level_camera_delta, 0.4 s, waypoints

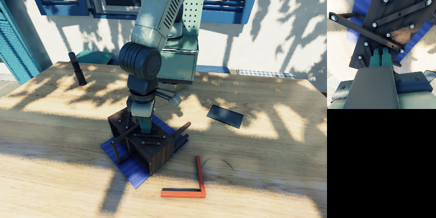R -50 373 332, 0 100 0, 11 0 99, 9. Camera 502, 1 66 75, 100 -1 0

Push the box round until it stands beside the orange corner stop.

R520499475500502500491
